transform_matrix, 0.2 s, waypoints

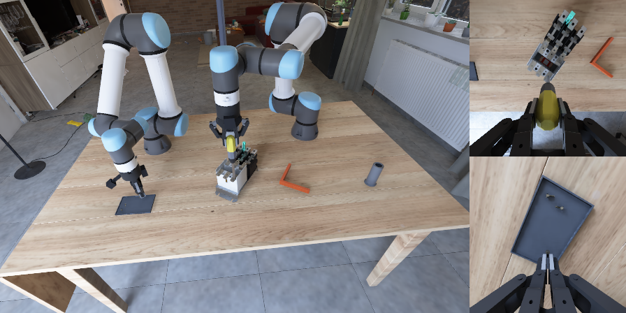R 450 -406 59, 1 1 -100, -91 -42 -2, 2. L 468 -13 299, -1 0 -100, 0 100 0, 30. Camera 1102 -23 760, -76 2 -65, 8 100 -6
right matrix: 0.424 -0.906 0.014 0.450 -0.906 -0.423 0.012 -0.406 -0.005 -0.018 -1.000 0.059; gripper: 0.002
left matrix: -1.000 0.003 -0.011 0.468 0.003 1.000 0.000 -0.013 0.011 0.000 -1.000 0.299; gripper: 0.030

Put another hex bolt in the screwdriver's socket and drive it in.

right matrix: 0.221 -0.975 0.012 0.448 -0.974 -0.220 0.059 -0.396 -0.055 -0.024 -0.998 0.066; gripper: 0.000
left matrix: -1.000 0.003 -0.011 0.468 0.003 1.000 -0.002 -0.013 0.011 -0.002 -1.000 0.297; gripper: 0.000
